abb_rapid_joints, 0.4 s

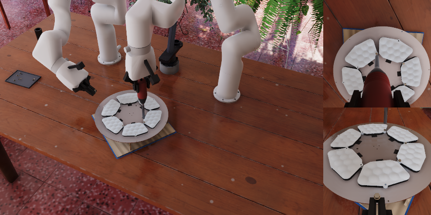R joints 13 7 -19 144 71 69 32, 421 -177 118, 0 87 -49, 100 0 0, 2. L joints 120 37 -106 113 36 81 62, 444 95 272, 0 0 -100, 86 -51 1, 36. Camera 1195 552 1015, -64 -32 -70, -44 90 0
T_ROB_R: MoveAbsJ [13.4,6.8,-19.2,143.7,71.2,69.4,32.0], vmax, fine, tool0;
T_ROB_R: g_MoveTo 1.9;
T_ROB_L: MoveAbsJ [119.7,36.5,-106.4,113.2,35.7,80.7,62.5], vmax, fine, tool0;
T_ROB_L: g_MoveTo 36.5;

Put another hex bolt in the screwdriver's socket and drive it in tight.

T_ROB_R: g_MoveTo 0.5;
T_ROB_L: MoveAbsJ [119.2,36.1,-107.0,109.7,34.8,83.7,64.1], vmax, fine, tool0;
T_ROB_L: g_MoveTo 0.0;
